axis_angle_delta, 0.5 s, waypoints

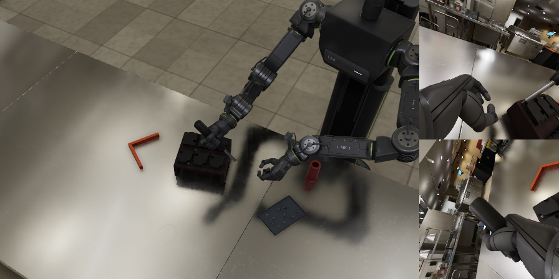R 754 -104 264, 78 62 11, 59 -65 -49, 0, tips 30 55 86, 16 30 60, 5 28 60, -7 25 56, -18 24 55. L 625 14 127, 28 -80 -53, -87 -44 21, 2, tips 14 -29 90, 15 -50 92, 5 -36 62, -8 -34 55, -18 -33 50. Base. Camera 1361 515 1326, -45 -46 -76, -71 71 0

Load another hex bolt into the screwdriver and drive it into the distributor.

right position: 1.6 -7.3 1.2; rotation: -0.74 -0.63 0.21 24.2; thumb: -0.2 0.4 -0.3; index: 0.1 0.7 -1.4; middle: 0.0 0.9 -1.2; ring: -0.1 1.2 -1.3; little: 0.0 1.0 -1.7
left position: 0.0 0.0 1.2; rotation: -0.58 0.09 -0.81 0.1; thumb: 0.0 0.0 0.0; index: 0.0 0.0 0.0; middle: 0.0 0.0 0.0; ring: 0.0 0.0 0.0; little: 0.0 0.0 0.0
base: 0.0 0.0 0.0
